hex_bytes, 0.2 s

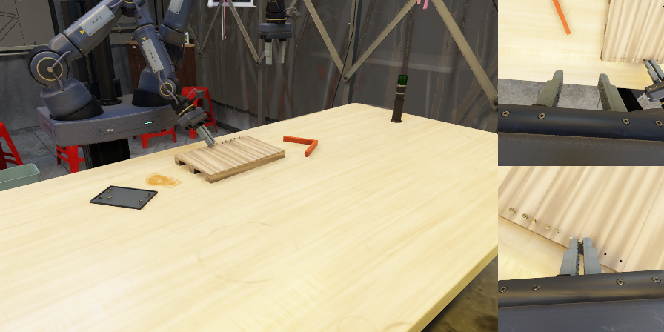R -135 432 1216, 60 77 -21, -33 0 -94, 6. L 90 176 1332, 0 100 0, -77 0 -63, 48. Base. Camera 477, 0 40 92, 100 0 0

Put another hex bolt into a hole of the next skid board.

800800800800800800CEF800800800800800800911800800800
